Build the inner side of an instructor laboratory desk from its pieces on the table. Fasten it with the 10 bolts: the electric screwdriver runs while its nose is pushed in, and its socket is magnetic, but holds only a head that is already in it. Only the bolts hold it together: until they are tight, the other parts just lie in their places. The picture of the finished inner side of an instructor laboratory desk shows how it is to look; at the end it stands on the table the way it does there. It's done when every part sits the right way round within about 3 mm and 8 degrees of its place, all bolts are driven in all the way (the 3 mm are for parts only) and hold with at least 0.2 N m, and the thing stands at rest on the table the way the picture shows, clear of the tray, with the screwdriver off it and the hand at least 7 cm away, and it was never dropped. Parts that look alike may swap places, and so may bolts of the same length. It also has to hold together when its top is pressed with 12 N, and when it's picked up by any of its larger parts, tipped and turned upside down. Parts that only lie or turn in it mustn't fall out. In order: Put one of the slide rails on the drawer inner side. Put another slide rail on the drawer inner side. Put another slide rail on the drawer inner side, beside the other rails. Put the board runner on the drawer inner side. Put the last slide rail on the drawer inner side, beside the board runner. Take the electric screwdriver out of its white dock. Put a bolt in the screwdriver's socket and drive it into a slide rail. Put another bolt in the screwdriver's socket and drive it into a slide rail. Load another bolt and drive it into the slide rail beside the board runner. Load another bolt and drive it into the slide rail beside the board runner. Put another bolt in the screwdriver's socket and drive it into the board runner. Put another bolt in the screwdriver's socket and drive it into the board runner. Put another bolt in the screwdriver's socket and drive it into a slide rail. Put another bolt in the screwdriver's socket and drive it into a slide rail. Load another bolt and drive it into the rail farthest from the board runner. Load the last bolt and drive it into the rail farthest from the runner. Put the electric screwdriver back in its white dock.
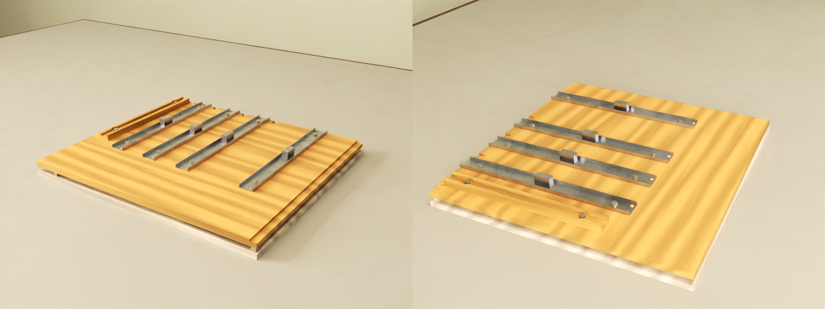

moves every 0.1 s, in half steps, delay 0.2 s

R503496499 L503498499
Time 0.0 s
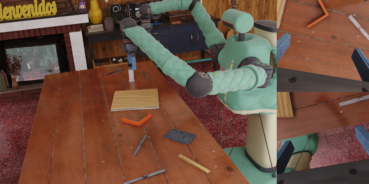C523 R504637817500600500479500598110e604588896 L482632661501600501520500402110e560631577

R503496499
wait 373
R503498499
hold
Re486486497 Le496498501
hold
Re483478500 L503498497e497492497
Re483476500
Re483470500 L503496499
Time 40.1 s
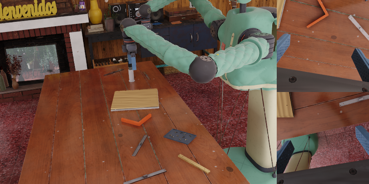C523 R504637817500600500479500598110e596562903 L482632661501600500520500402110e564610569

hold
hold
hold
hold
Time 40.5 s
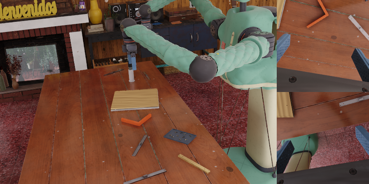C523 R504638817500600500479500598110e596561903 L482632661501600501520500402110e564610569

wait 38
R506498500
R514502503
R525510509
R540522518
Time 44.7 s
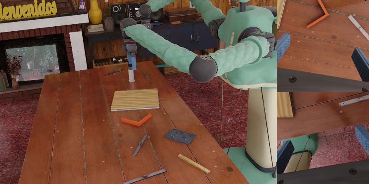C523 R505638818500600500479500598110e596562903 L482632661501600501520500402110e564610569

R554532527e531542528
R564538529e545496511
R566538529e554446491
R564534529
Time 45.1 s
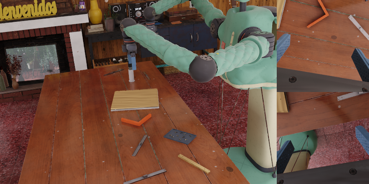C523 R513644822500600500479500598110e603570909 L482632661501600501520500402110e564609569

R555530523e539478499
R540524518
R525514513
R513506506
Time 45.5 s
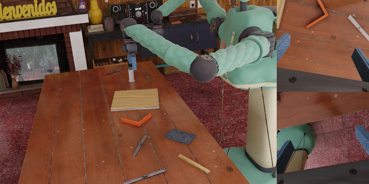C523 R526652828500600500480500598110e617561908 L482632660501600501520500402110e564609569

hold
R503496497
hold
hold
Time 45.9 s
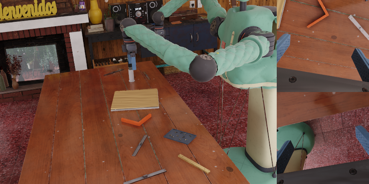C523 R528654829500600500480500598110e620559907 L482632661501600500520500402110e564609569

hold
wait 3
R502496501
R497498503e484526509
R492498506499502502500e484540516
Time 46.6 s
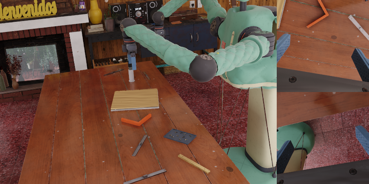C523 R528654829500600500480500598110e620559907 L482632661501600501520500402110e564609569

R489498509e483546518
R486498510499502502500e481552519
R482500511e478560522
R477498511499502502500e475568523
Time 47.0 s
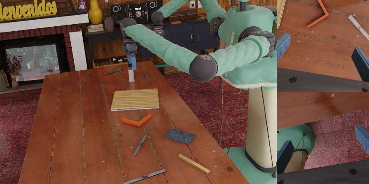C523 R525654831499600499481500598110e620564909 L482632661501600501520500402110e564609569

R475500512497502501500e473576522
R471502511497502501500e469586521
R467502510499502502500e464592519
R466504507499502502500e458598517
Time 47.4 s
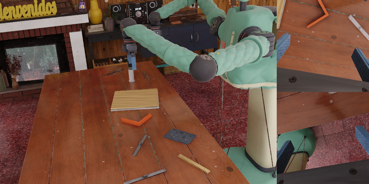C523 R519655834499600498482502598110e618575913 L482632661501600501520500402110e564609569

R463504504499502502500e453600513
R461504501e446602509
R458504498500500500500e442606503
R456502493498500499500
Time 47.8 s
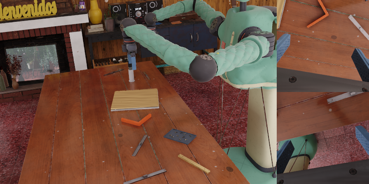C523 R511656835497600497484503599110e612592917 L482632661501600501520500402110e564609569

R459504490e435602492
R456498487e431594487
R457500483e428590481
R458500479503498499500e426586474
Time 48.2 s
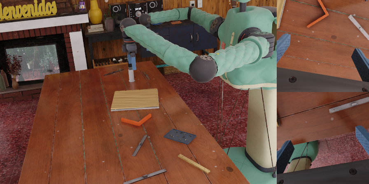C523 R501657834498600496483504599110e601610917 L481632661501600501520500402110e564610569

R458496475 Le490512509
R459496473503498499500e424570467
R463496472 L503500499
R463484472504498501500
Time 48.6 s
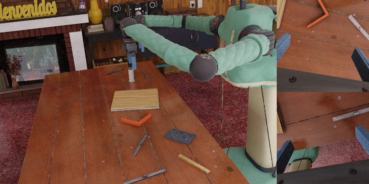C523 R491658829499600496483503598110e588626912 L482632661501600500520500402110e564608569

R471492473e436542465
R475488474503498499500
R478488478503498499500
R480490478502498501500
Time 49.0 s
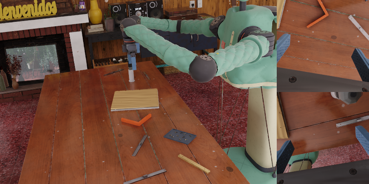C523 R483656824500600498481502598110e576634906 L482632661501600501520500402110e564609569

R487492483502498501500
R492492487
R496492492
hold
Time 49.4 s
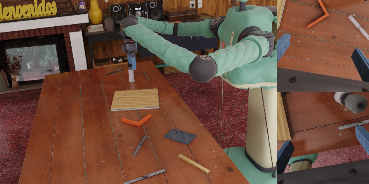C523 R479655820501600500480500598110e568638902 L482632661501600501520500402110e564610569

hold
hold
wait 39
R499496502500496500460
R492498510502492501460
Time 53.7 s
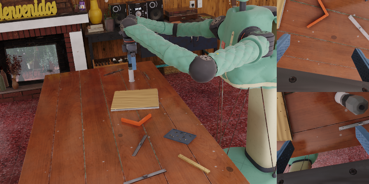C523 R479654820500600500480500598110e567639901 L482632661501600501520500402110e564610569

R483500526502482501460
R472500543500472500460
R462502561500462500463e499494502
R454502573499454502500
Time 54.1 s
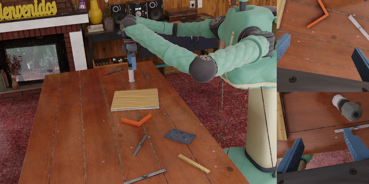C523 R476655823500600500470500595061e567639901 L482632661501600501520500402110e564610569

R450504578499450502500
R450506576502450501500
R450512576502448501500
R452518572499448502500
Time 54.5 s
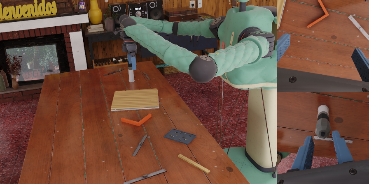C523 R465656839500600500440501580034e569636903 L482632661501600500520500402110e564610569

R454524571499450502500
R455530569501450503500
R459538564501450503500
R459546562501450503500
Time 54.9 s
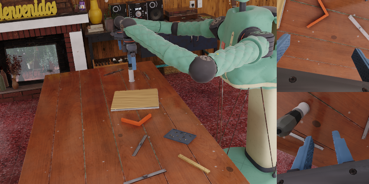C523 R454661856500600499414501551034e568637902 L482632661501600501520500402110e564610569

R462554561501450503500
R463560557502450501500
R464564555502448501500
R462564555501448503500
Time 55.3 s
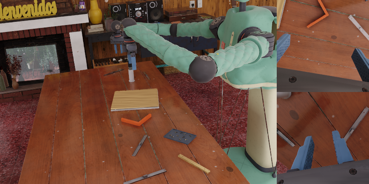C523 R445673870500600499401500516034e567639901 L482632661501600501520500402110e564610569

R464566555501448503500
R464566555501448503500e464522470
R465566553501450503500
R467562552501452503500
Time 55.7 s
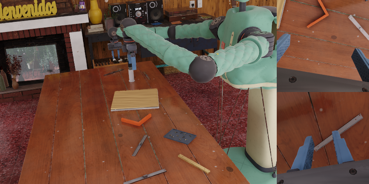C523 R436688882500600499403500476034e563643898 L482632661501600501520500402110e564610569

R472558543502458501500
R477544536502466501500
R485530524501476503500
R494514513501486503500
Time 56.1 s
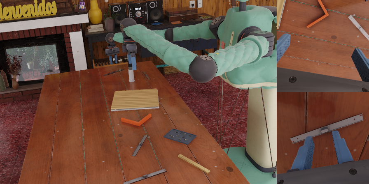C523 R429701893500600499416500445034e557646893 L482632661501600500520500402110e564610569

R499504504
hold
hold
R501498498
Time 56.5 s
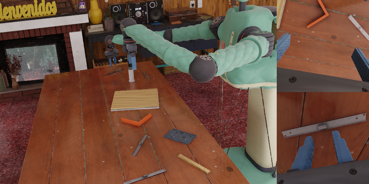C523 R427705896500600499422499438034e555648891 L482632661501600501520500402110e564610569

R501498498500500500500
R503496499
hold
hold
hold
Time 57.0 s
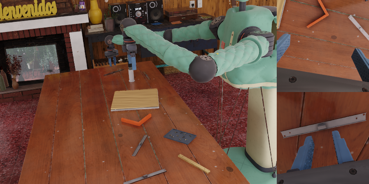C523 R427705896500600499422499438034e555648890 L482632661501600501520500402110e564610569

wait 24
R503500499
R503508499
R503520499
R504536501
R504542501502500501500
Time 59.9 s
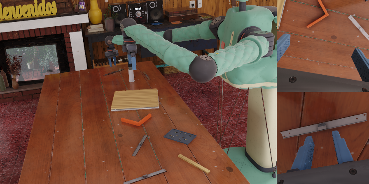C523 R427706896500600499422499438034e555648890 L482632661501600501520500402110e564610569

R504536501
R502524501
R503516499
R503512497
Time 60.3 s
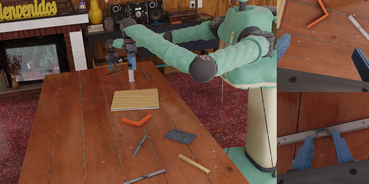C523 R427715896500600500422500438034e554651889 L482632661501600501520500402110e564610569

R503508497
R503504499
R503500499
R503498499
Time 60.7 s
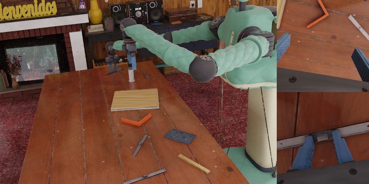C523 R427719896500600500422500438034e554653889 L482632661501600501520500402110e564610569

hold
R503496497500500500476
hold
R503496499
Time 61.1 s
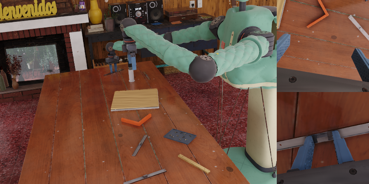C523 R427720897500600500422500438034e554653888 L482632661501600501520500402110e564610569

hold
hold
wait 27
R503492499 L503500497500496500460
R503484499 L503508491500490500460e499494502
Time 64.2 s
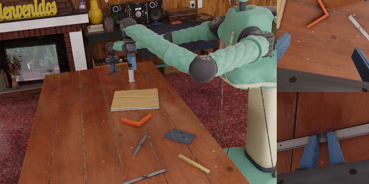C523 R427720896500600500422500438017e554653888 L482632661501600501520500402110e564610569

R503472497e484494490 L505520480500478500460e509482493
R505458493 L505532468500462500460e516490484
R506446487500498500500e486484491 L506544458501448503462
R509448469500494500500 L508562448500436500500e522530478
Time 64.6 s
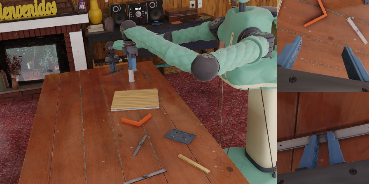C523 R427717896500600500422500438017e554653889 L482635658501600500532500405061e566608567

R509452448500492500500 L505570443500430500500
R512450430500490500500 L503566444500428500500
R516462417500488500500 L506568445500430500500
R512460409498486499500 L507568443499428502500
